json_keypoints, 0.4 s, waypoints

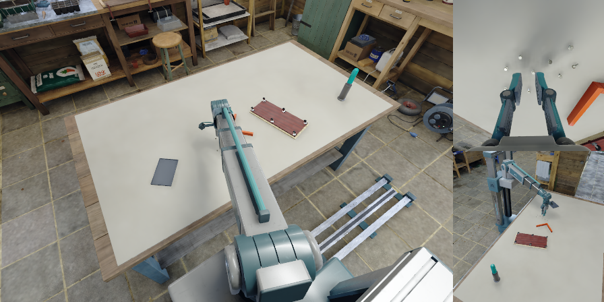R 619 -231 46, -6 -1 -100, 82 -57 -4, 21. Base. Camera 18 130 902, 51 -33 -79, -54 -84 0
{"arm": {"points": [625.6, -229.7, 165.9, 601.9, -219.0, 46.9, 635.6, -242.4, 45.2]}, "base": [0.0, 0.0, 0.000]}

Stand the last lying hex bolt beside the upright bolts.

{"arm": {"points": [677.9, -247.3, 165.7, 648.6, -235.5, 48.5, 660.9, -270.5, 47.8]}, "base": [0.0, 0.1, 0.000]}
